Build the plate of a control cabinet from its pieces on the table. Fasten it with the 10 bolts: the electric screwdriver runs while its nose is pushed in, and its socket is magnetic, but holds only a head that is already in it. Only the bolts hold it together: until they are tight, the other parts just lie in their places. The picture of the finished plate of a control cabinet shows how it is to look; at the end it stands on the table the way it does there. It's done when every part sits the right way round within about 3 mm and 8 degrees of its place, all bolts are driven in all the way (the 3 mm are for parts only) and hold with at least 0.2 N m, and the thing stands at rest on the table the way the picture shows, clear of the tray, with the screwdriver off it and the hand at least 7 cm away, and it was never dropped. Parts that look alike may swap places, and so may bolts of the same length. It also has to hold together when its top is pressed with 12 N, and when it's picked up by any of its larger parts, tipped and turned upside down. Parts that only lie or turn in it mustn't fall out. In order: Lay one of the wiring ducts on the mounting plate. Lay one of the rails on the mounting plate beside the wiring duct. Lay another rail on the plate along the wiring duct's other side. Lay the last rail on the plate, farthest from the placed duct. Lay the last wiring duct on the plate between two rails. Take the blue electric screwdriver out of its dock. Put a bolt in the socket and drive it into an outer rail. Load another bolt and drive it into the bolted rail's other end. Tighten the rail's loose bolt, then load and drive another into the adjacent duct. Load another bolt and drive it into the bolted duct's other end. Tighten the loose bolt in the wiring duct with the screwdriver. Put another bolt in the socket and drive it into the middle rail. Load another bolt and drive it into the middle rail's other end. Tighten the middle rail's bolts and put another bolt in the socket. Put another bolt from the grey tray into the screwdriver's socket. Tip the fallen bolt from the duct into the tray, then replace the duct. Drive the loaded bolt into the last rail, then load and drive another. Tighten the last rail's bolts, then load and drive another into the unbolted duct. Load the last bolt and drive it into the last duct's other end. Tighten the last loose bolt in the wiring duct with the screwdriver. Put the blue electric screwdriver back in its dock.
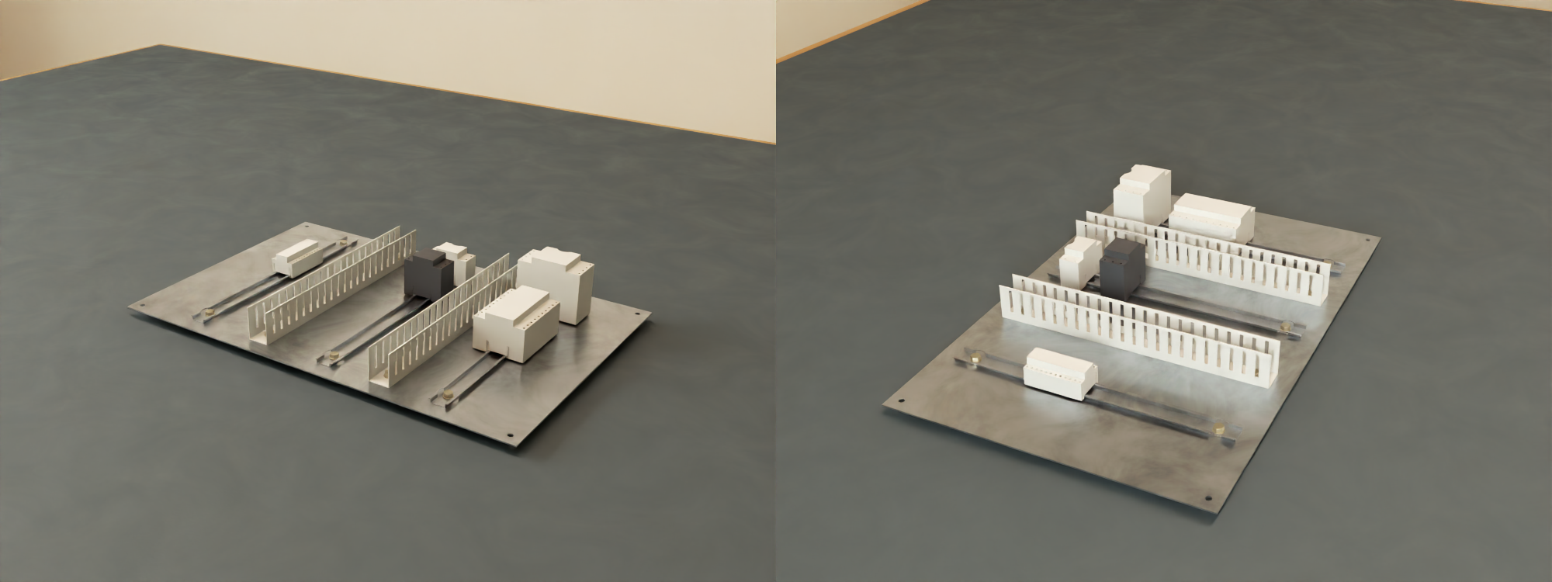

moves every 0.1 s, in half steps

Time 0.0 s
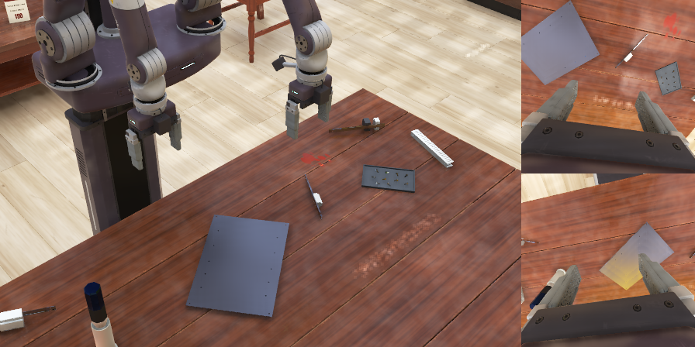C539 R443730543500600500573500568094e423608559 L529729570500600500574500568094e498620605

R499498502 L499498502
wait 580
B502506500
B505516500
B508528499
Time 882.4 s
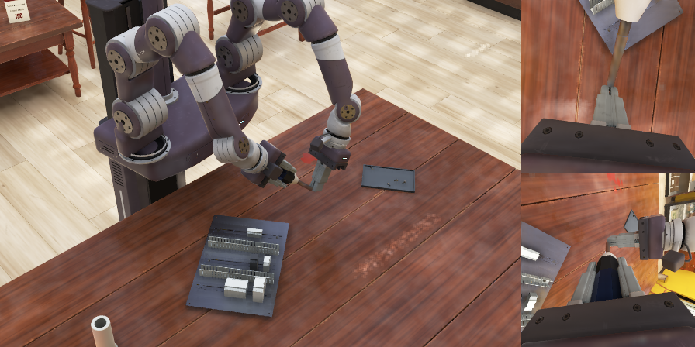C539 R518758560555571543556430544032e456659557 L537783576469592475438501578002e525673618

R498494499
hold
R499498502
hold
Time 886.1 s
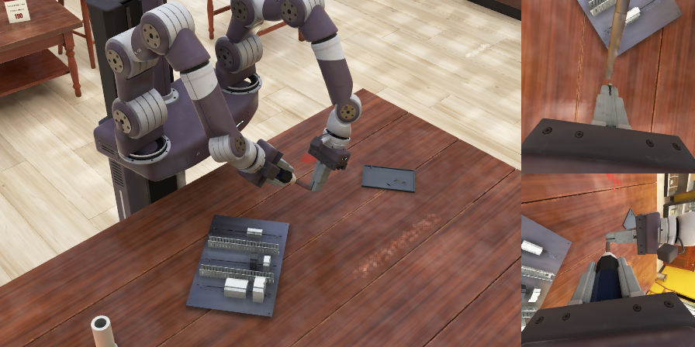C539 R516755557556571543556429544032e454657557 L536782576468591474438500578002e525674618

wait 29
R498498504
R501502507
R500504512
R500506512
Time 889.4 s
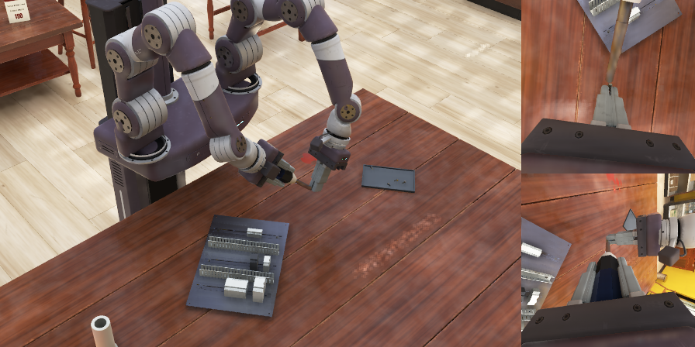C539 R517756558556571543556429544032e454658557 L536782576469591474438500578002e525673618

R500504509
R501502507 L499496502
R500500504
hold
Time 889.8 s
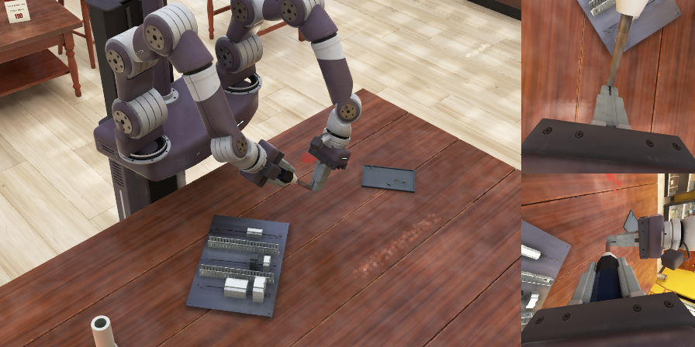C539 R517757560556571543556429544032e455658557 L537782576468591474438500578002e525673618

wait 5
R499498502
R498498504
R500498504
R500498504
R503500504
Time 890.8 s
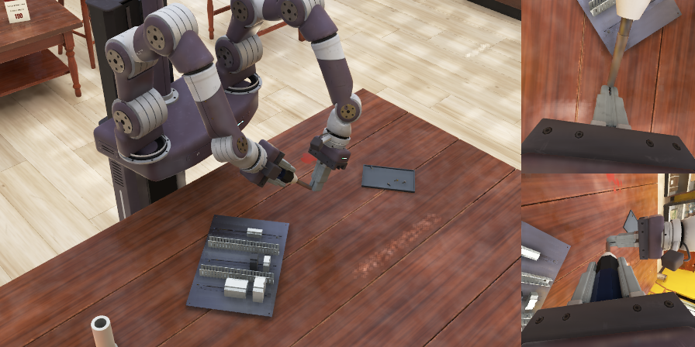C539 R517758560556571543556429544032e455659558 L537782576469591475438500578002e525673618

R502502505
R503502506
R503504506
R503504506
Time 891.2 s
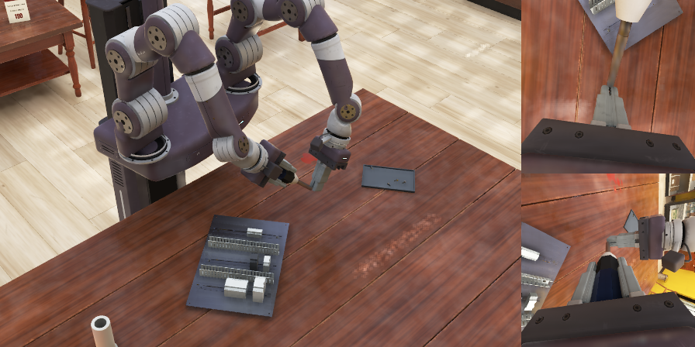C539 R518758561555571543556430544032e456659558 L537782576469592475438501578002e525673618

R503504506
hold
hold
hold
R499498502
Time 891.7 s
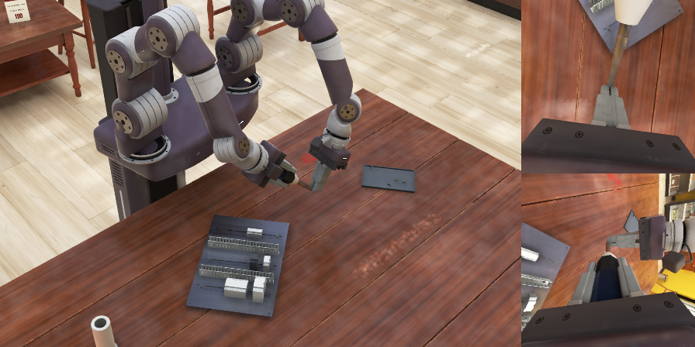C539 R518759561555571543556430544032e456659558 L537783576469592475438501578002e525673618

R497494501
R497494501
R496496503
hold
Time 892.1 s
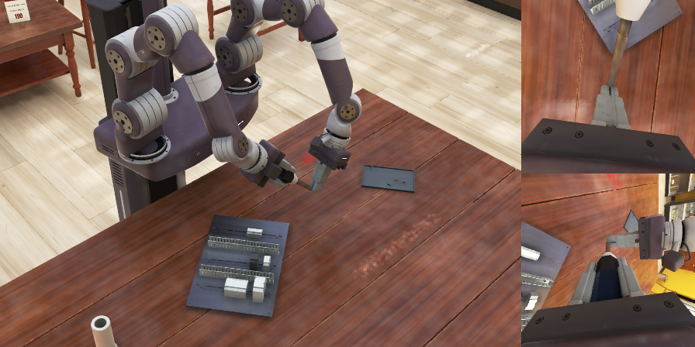C539 R517758560556571543556430544032e455659558 L537782576469592475438500578002e525673618

hold
R501498503
hold
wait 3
R502500505
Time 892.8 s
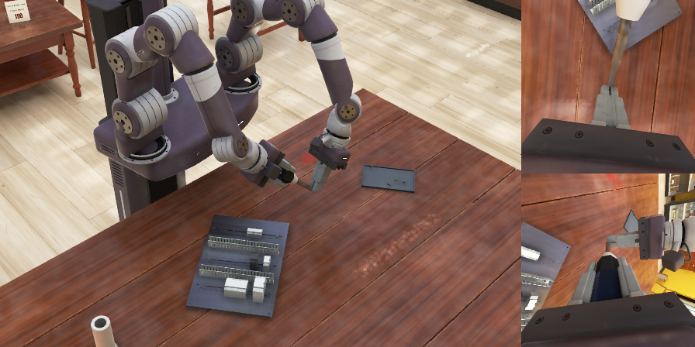C539 R517758560556571543556430544032e455659558 L537782576469592475438501578002e525673618

R502502508
R502504508
R503504506
R503506506
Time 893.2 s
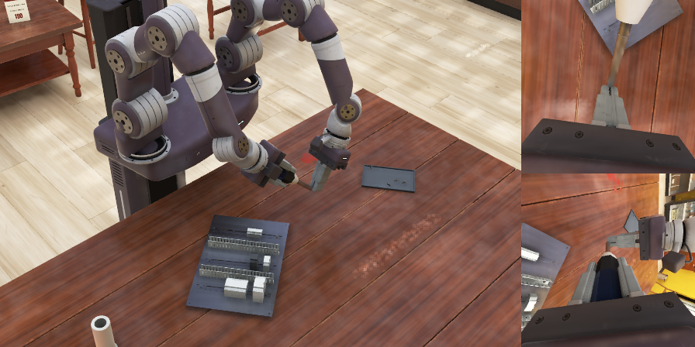C539 R518759561556571543556430544032e456659558 L537783576469592475438500578002e525673618

hold
R502502505
R500498504
R499494502
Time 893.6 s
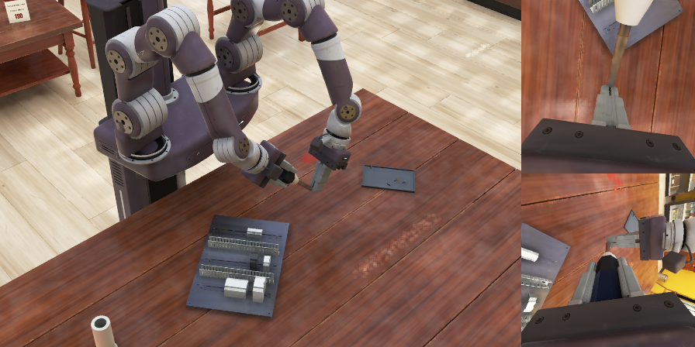C539 R518759561556571543556430544032e456659558 L537783576469592475438500578002e525673618

R497494501
R497494501
hold
L496496498
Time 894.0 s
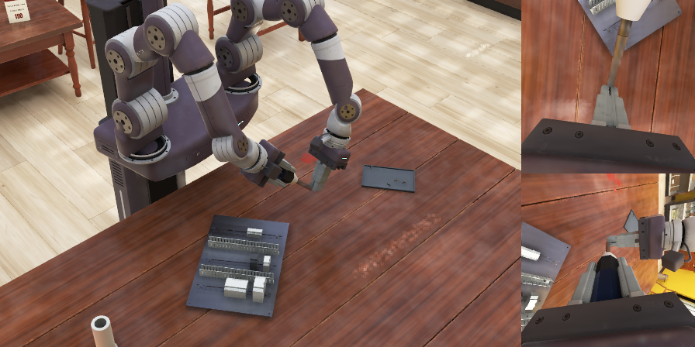C539 R517758560555571543556430544032e455659558 L537782576469592475438500578002e525673618

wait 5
R499496502
R496492498
R494488494
R491486491
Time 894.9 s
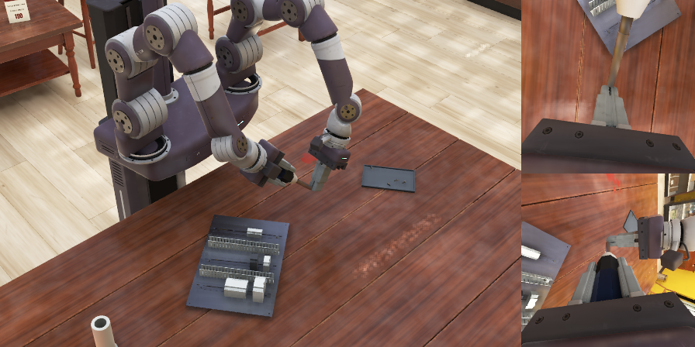C539 R517757560556571543556429544032e455658558 L536782576468591474438501578002e525673618

R492486489
R493488492 L499500502
R497492494
hold
